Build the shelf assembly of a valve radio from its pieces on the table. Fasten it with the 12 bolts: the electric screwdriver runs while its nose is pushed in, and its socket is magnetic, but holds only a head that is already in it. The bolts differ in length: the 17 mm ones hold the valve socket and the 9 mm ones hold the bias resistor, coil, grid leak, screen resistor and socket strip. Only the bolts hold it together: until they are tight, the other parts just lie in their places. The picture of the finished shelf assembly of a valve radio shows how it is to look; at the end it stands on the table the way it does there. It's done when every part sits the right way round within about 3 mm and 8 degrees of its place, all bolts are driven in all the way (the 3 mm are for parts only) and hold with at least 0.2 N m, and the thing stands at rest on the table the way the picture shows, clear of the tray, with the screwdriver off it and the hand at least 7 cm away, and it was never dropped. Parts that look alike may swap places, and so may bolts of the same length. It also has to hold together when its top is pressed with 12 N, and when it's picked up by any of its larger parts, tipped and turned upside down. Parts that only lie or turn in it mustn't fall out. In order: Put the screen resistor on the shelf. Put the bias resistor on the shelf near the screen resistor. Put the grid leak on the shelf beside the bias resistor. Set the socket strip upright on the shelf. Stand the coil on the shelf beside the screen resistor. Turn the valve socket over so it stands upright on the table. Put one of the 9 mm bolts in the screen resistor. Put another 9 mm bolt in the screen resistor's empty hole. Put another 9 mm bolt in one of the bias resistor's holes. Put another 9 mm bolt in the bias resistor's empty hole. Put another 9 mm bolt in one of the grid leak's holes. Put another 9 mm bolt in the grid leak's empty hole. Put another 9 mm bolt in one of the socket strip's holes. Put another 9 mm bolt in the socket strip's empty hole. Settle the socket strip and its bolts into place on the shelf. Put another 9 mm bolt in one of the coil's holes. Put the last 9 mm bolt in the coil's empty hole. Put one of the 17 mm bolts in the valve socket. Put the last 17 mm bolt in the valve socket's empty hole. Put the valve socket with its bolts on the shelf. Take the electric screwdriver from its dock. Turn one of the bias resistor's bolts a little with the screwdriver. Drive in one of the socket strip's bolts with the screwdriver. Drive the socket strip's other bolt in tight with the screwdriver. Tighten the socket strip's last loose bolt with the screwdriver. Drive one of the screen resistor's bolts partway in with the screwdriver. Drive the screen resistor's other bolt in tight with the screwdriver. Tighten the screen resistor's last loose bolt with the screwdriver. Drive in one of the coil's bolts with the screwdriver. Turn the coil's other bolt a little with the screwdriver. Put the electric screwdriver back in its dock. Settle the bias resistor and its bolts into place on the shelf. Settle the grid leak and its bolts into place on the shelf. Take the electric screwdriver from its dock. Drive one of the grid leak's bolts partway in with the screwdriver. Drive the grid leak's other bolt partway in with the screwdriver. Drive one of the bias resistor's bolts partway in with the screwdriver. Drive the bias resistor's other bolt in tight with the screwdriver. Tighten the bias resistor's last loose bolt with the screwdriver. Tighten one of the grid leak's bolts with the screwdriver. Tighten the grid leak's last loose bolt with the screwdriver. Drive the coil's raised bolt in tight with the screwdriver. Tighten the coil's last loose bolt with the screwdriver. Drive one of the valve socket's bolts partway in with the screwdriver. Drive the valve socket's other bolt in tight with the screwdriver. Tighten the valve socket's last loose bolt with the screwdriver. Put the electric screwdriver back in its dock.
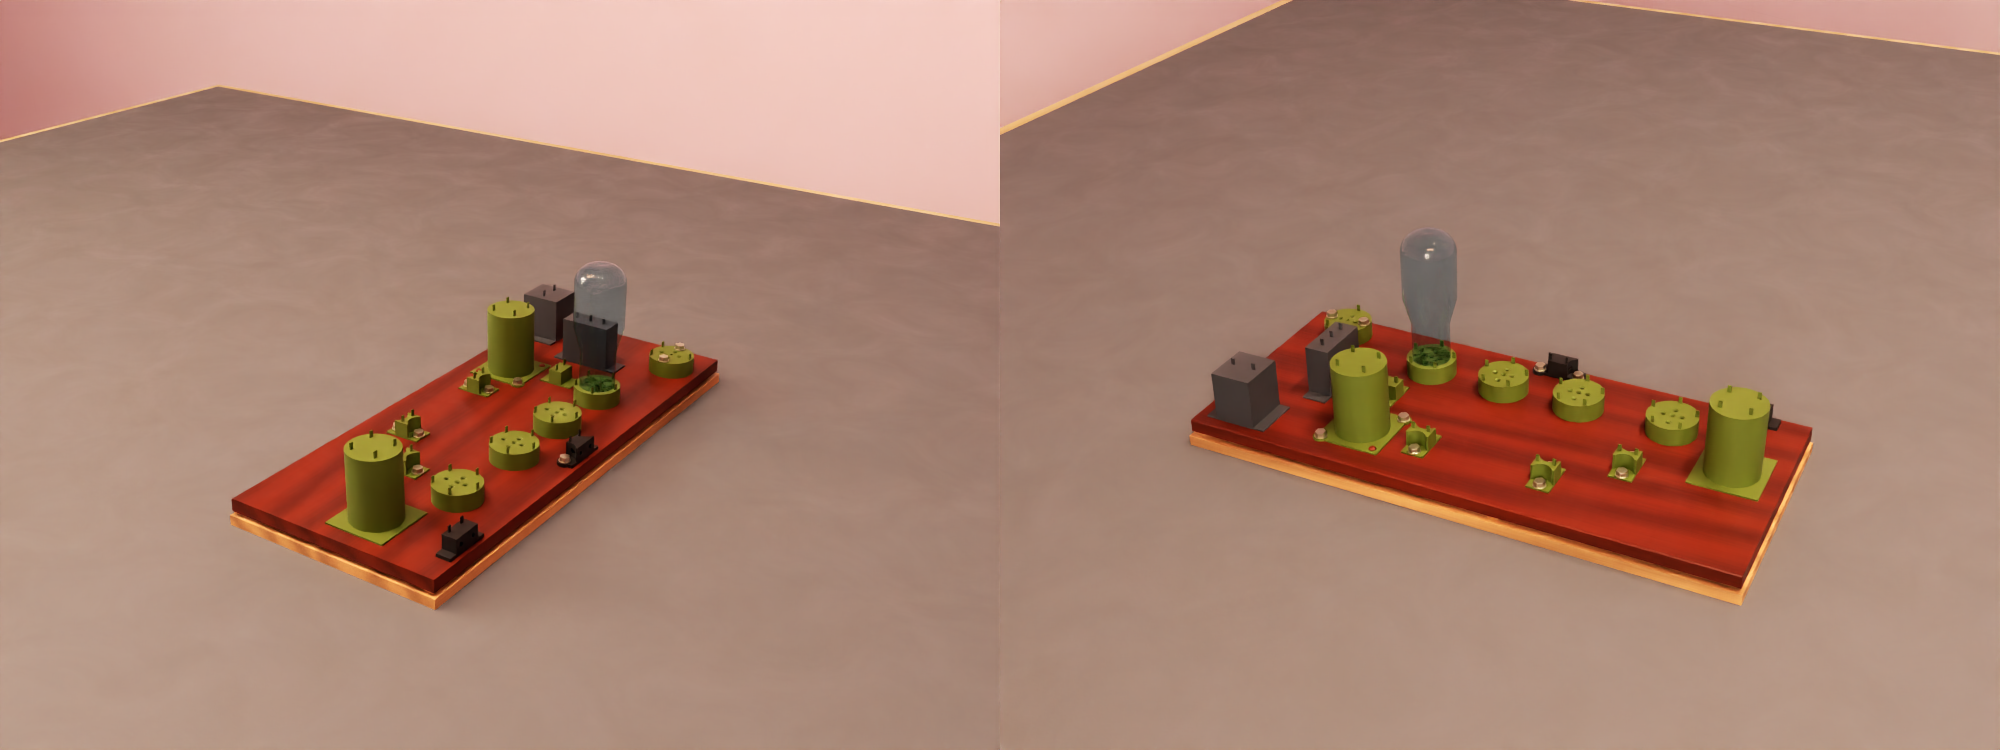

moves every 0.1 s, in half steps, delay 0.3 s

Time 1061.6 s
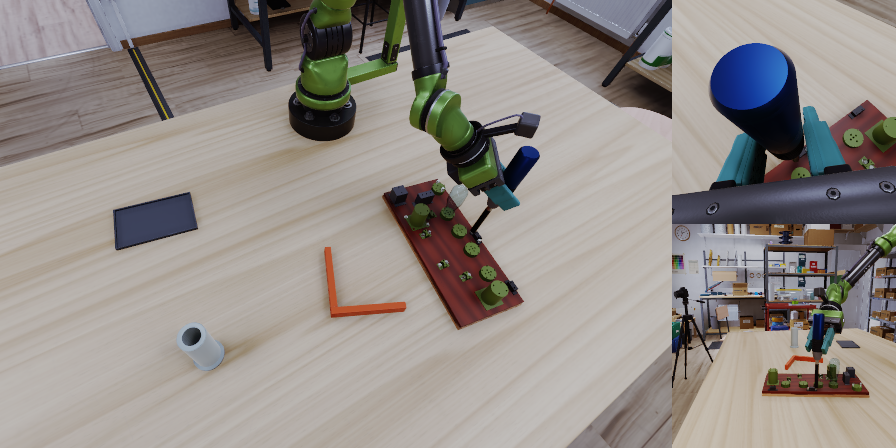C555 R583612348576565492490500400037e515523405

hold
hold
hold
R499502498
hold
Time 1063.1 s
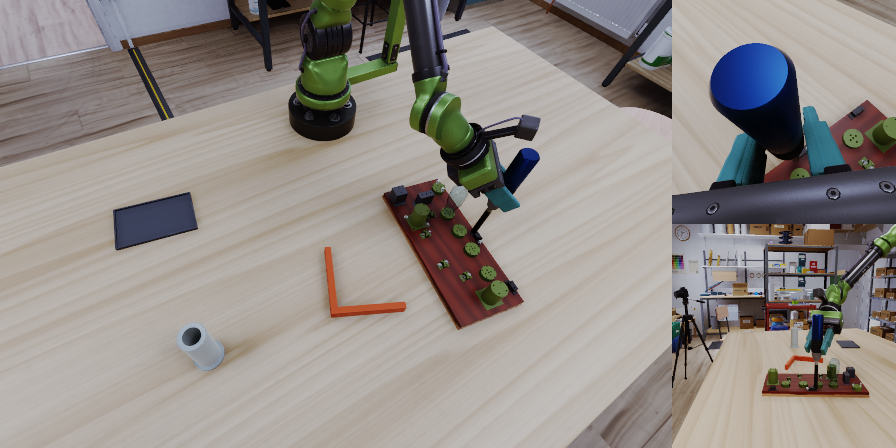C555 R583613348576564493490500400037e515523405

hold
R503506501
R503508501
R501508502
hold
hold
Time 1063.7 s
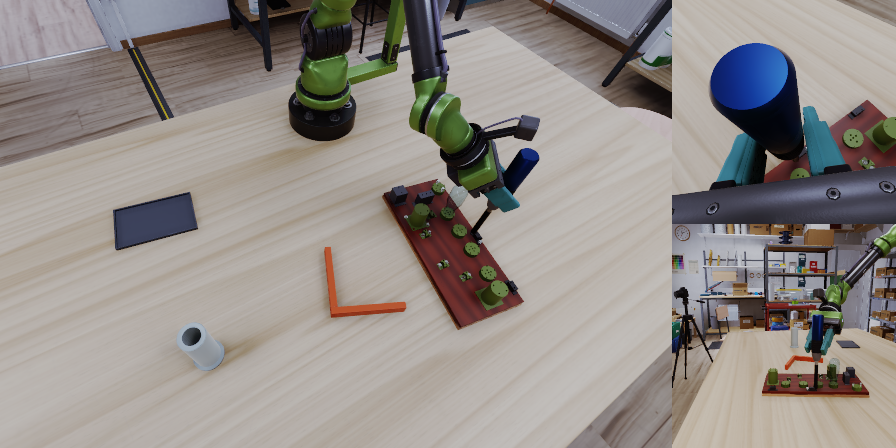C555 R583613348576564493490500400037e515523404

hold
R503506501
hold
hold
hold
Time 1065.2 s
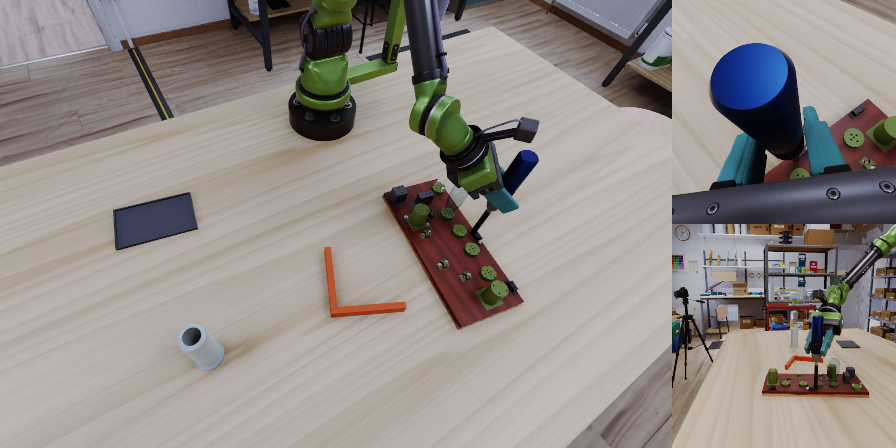C555 R583613348576564493490500400037e516524404

hold
hold
hold
hold
hold
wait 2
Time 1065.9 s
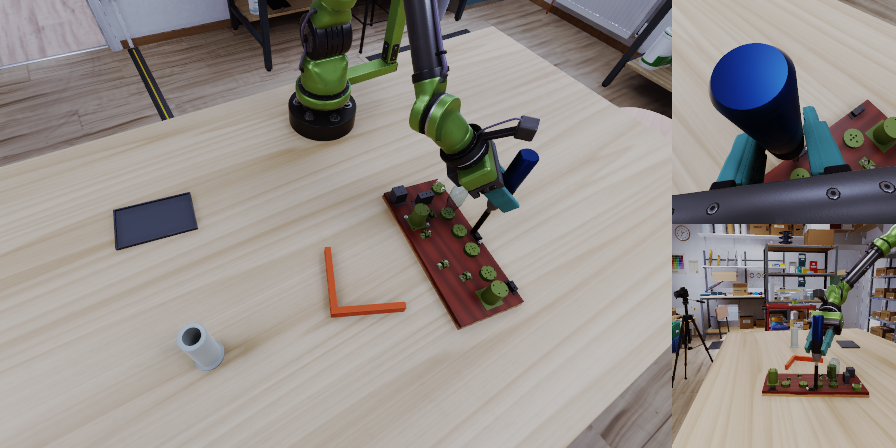C555 R583613348576564492490500400037e515523404

hold
hold
hold
hold
hold
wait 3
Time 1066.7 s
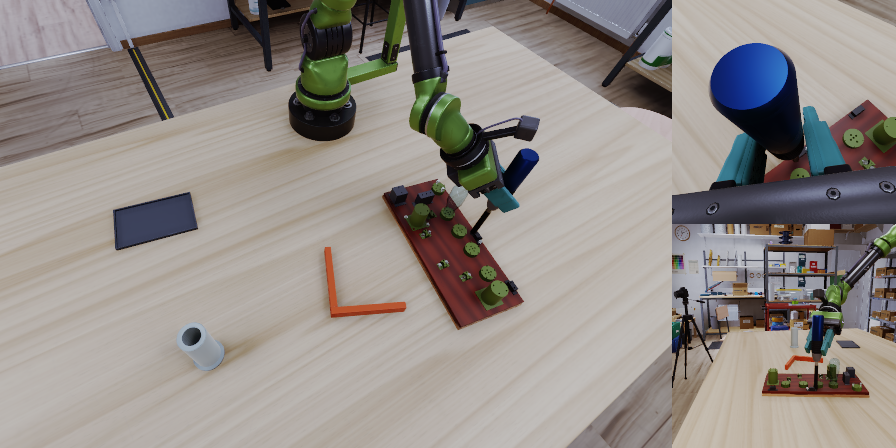C555 R583613348576564492490500400037e515523404

hold
hold
hold
hold
hold
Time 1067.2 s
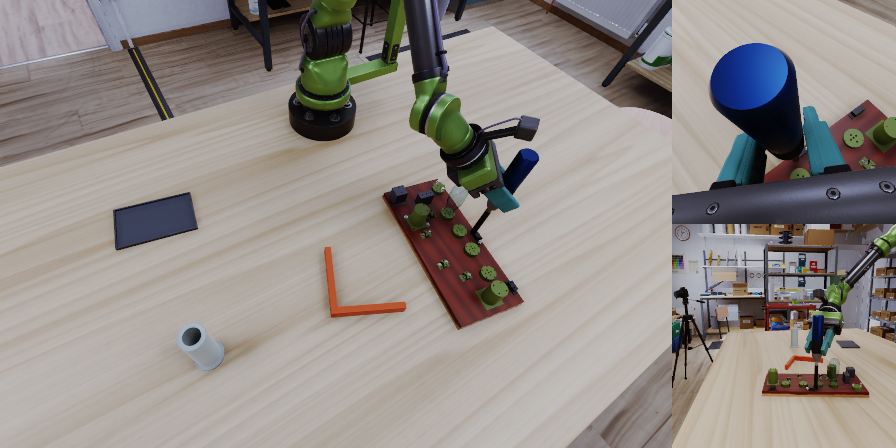C555 R583613348576564492490500400037e515523404

hold
hold
hold
hold
hold
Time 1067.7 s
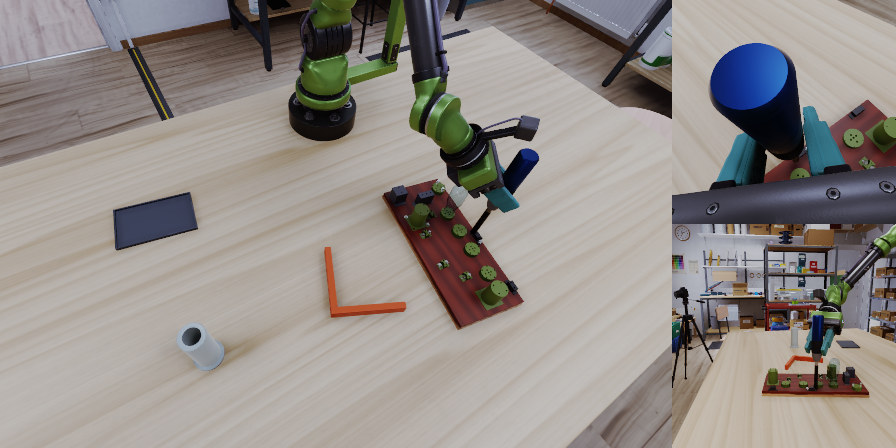C555 R583613348576564492490500400037e515523404

hold
hold
hold
hold
hold
R500494500
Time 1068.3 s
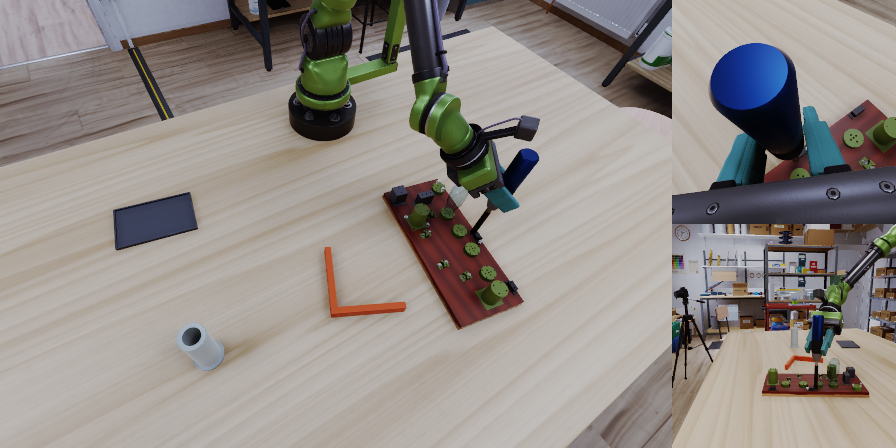C555 R583613348576564492490500400037e515523404

R500484500
R502468495
R505458488
R509462479
R514478467
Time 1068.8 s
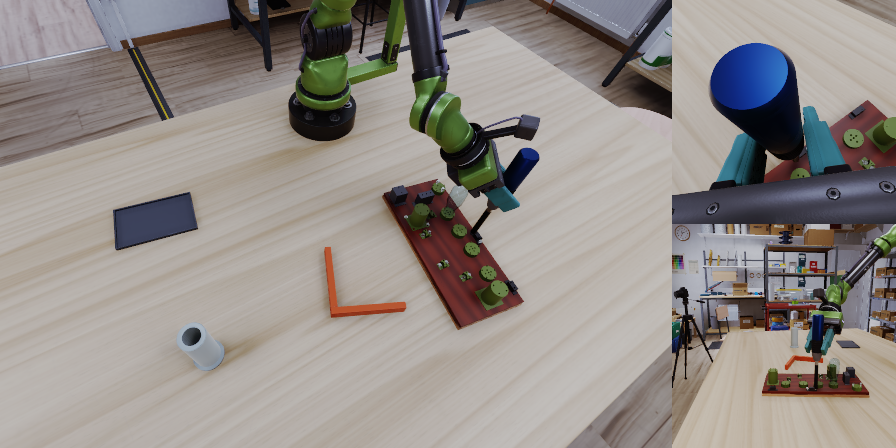C555 R583612348576564493490500400037e515523405

R513494466
R511502474
R507506483500502500500
R502508492
R501506497
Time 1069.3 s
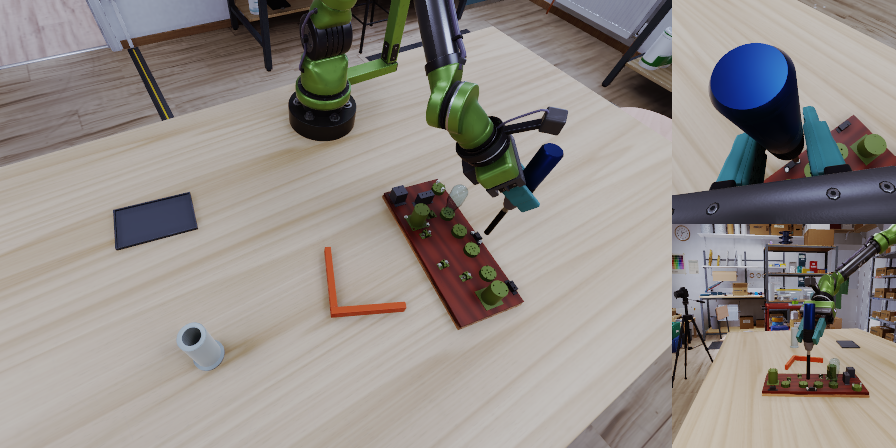C555 R586605342576564493491501400037e516524404

hold
hold
hold
hold
hold
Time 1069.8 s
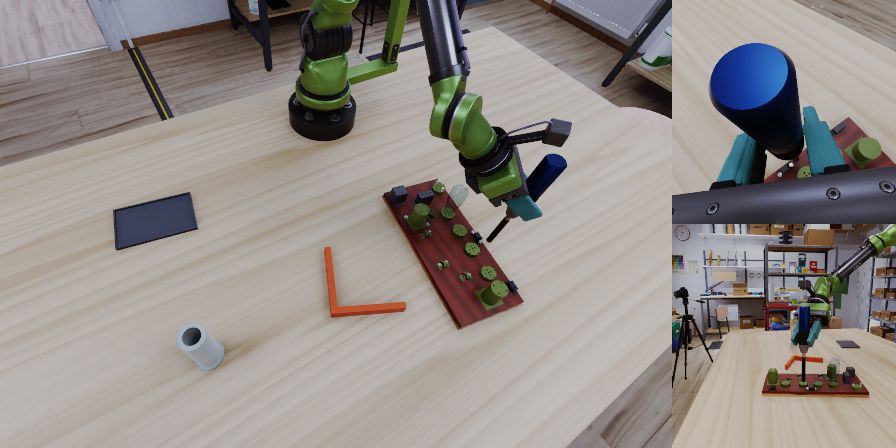C555 R587607340576564492490501401037e517525402

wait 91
R499500503
R497504506
R495510512
R495514512
R496514509
R497514504
R498510501
R498506501
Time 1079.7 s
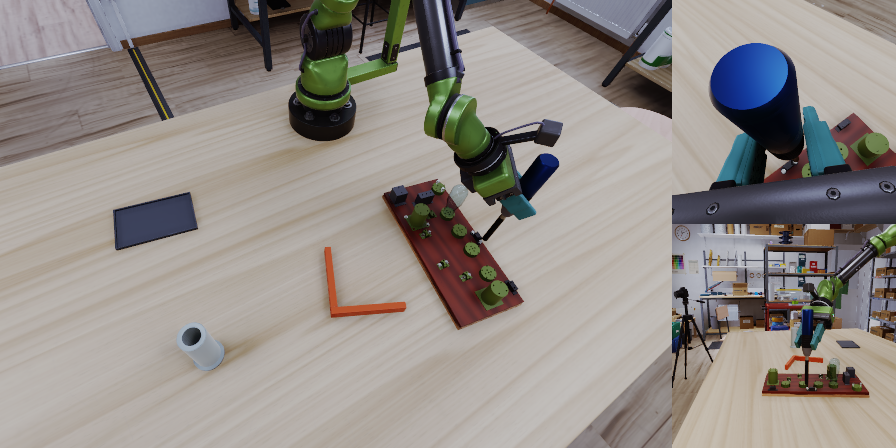C555 R586609342576564492490501401037e517525402

R500504500
R500504500
hold
hold
hold
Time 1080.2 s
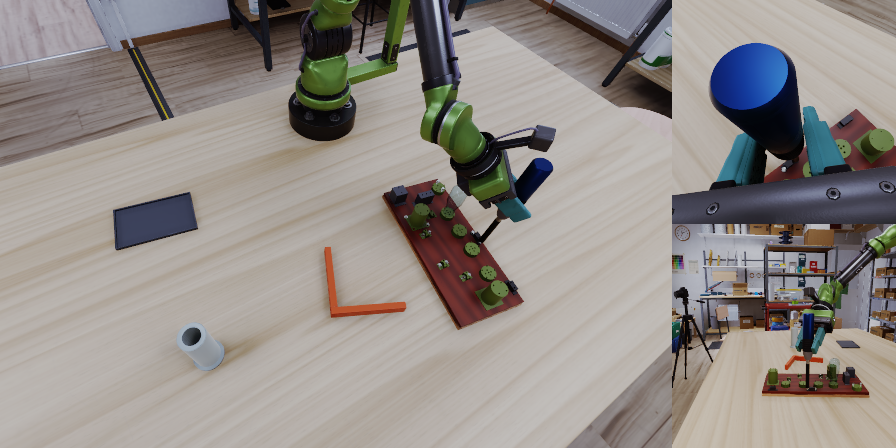C555 R586612342576564492490501401037e517525401

hold
hold
hold
R498500501
R497500499
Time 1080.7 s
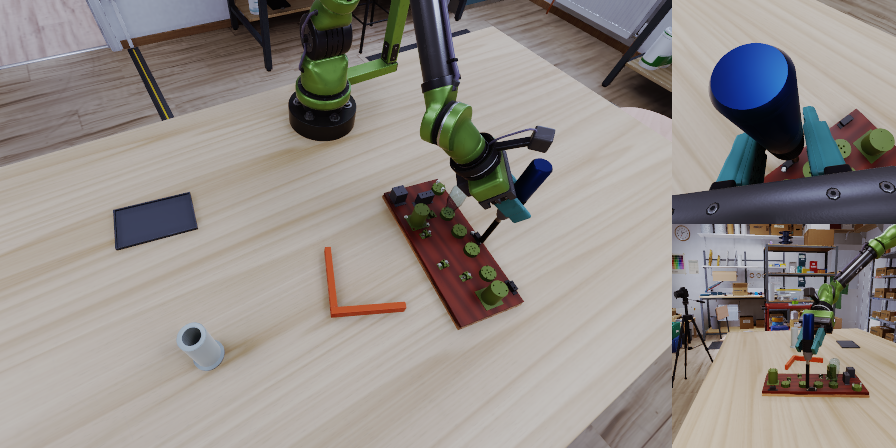C555 R586612342576564492490501401037e517525401

R496500500
hold
R498502501
hold
hold
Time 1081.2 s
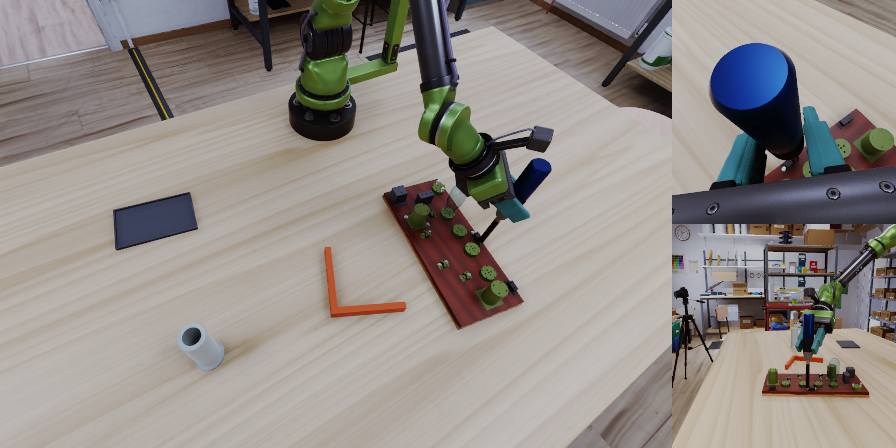C555 R586612342577564492490501401037e517525401

hold
R500504500
hold
R500506500
hold
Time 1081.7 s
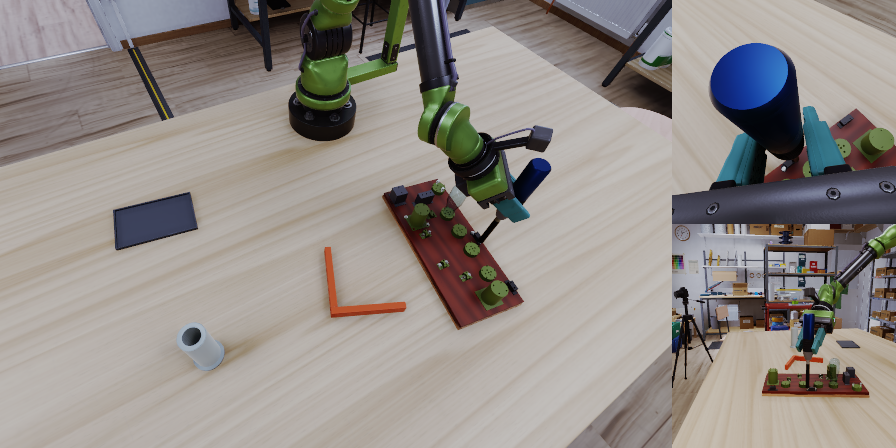C555 R586612342577564492490500401037e517525401

hold
hold
hold
hold
hold
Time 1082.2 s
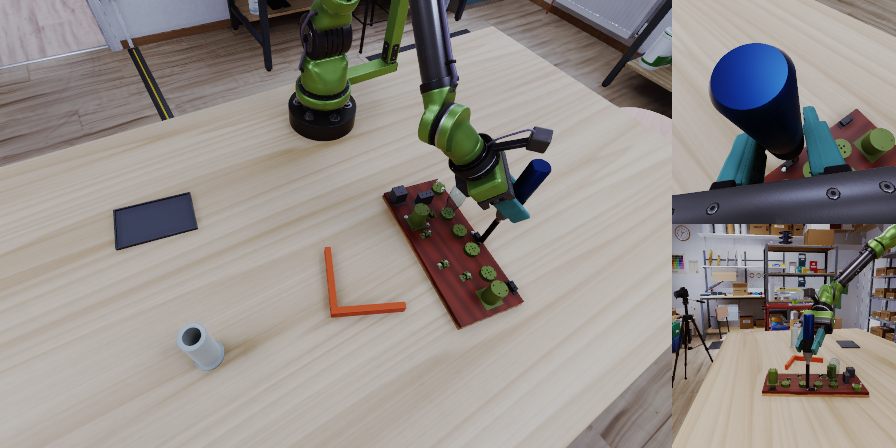C555 R586612342577564492490501401037e517525401

hold
R498502501
R498498501
hold
R497500499
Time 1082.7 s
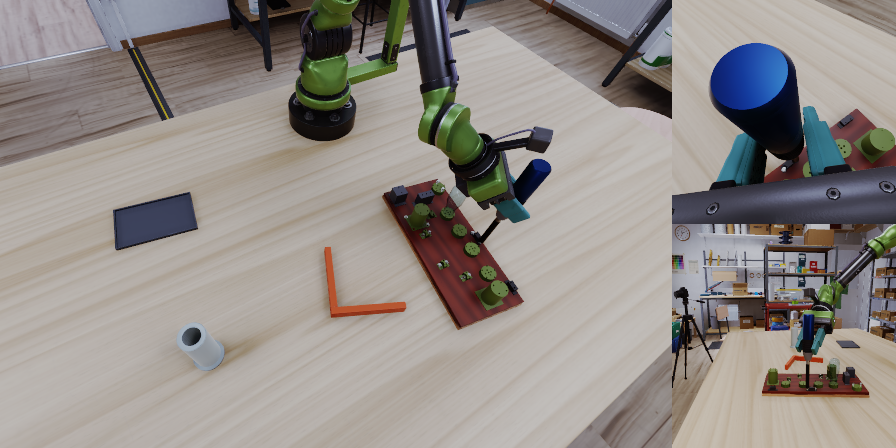C555 R586612342577564492490501401037e517525401

hold
hold
hold
R500500500
hold
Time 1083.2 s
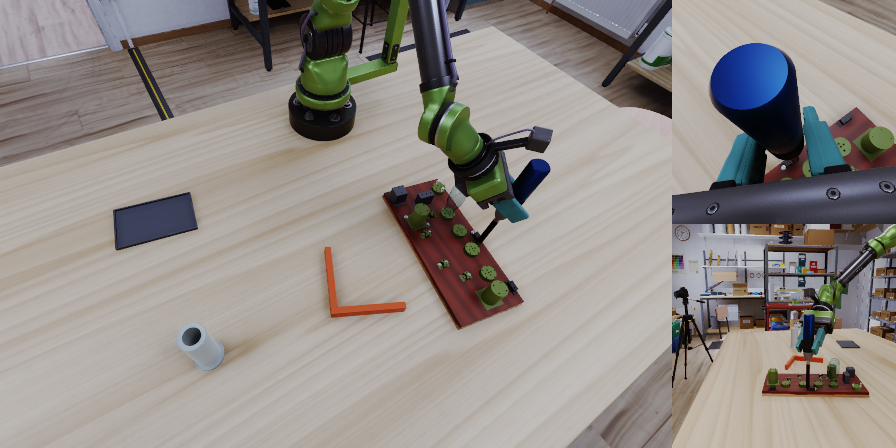C555 R585612342576564493490501401037e517525401

R500502500
hold
R500502500
hold
hold
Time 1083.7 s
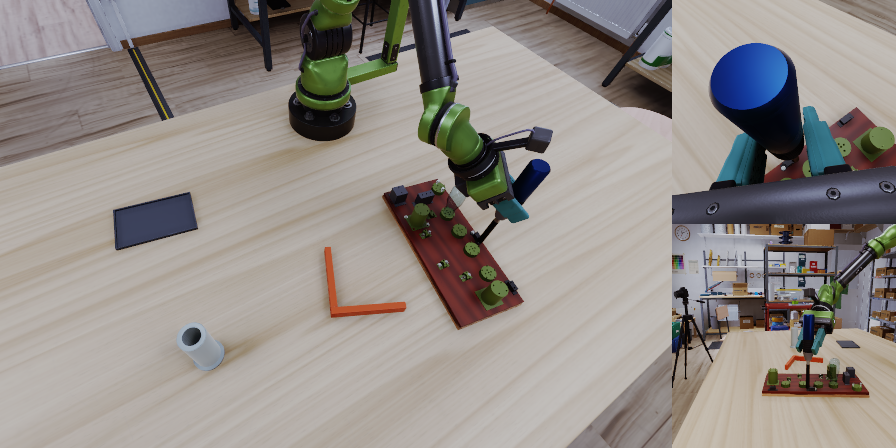C555 R585613342576564493490501401037e517525401

hold
hold
R500504500
hold
R500506500
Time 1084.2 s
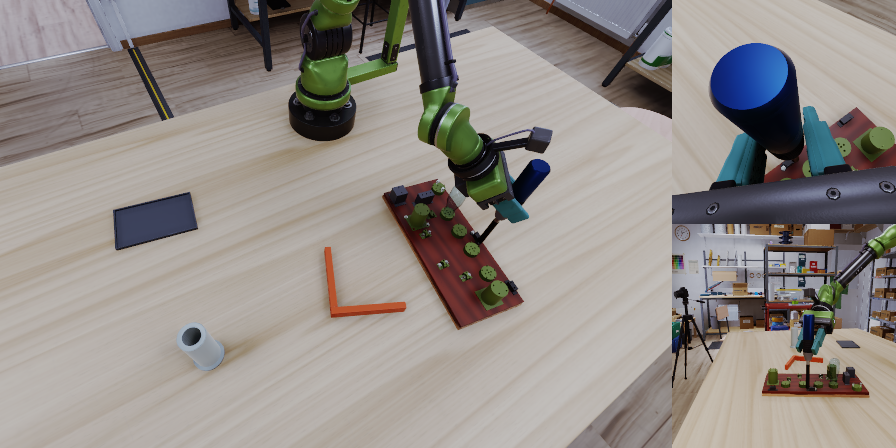C555 R585613342576564492490501401037e517525401

R500508500
R500508500
hold
hold
hold
